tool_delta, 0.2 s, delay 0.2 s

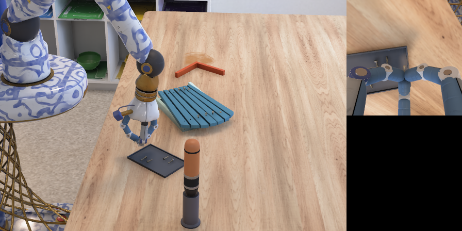R -99 857 1403, -15 99 5, -20 -8 98, 1, tips 0 -8 132, 8 5 132, -7 4 132. Base. Camera 903, 0 48 88, 100 0 0

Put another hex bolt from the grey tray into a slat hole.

R459540464502497524499t500503497i494497496m503499498 B500500500
